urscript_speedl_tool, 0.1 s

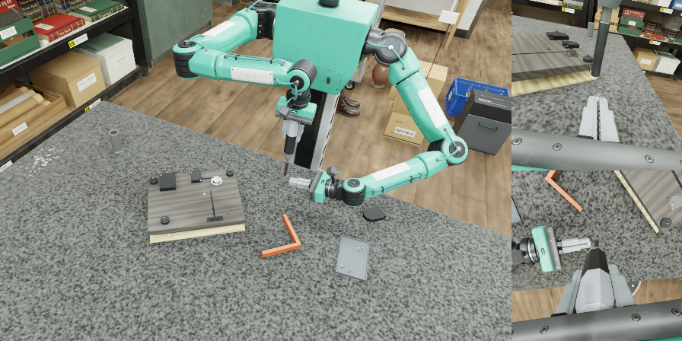R 153 695 883, 0 100 0, -95 0 32, 32. L 183 891 875, -89 23 39, 41 1 91, 2. Base. Camera 1751, 4 69 72, 100 -6 0

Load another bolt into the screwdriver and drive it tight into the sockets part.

speedl(in_tool([-0.005, -0.016, -0.002, 0.00, 0.00, 0.00]), a=5) # right
rq_move(204) # right
speedl(in_tool([0.012, 0.001, 0.032, 0.00, 0.00, 0.00]), a=5) # left
rq_move(255) # left
set_base([0.000, 0.000, 0.00])
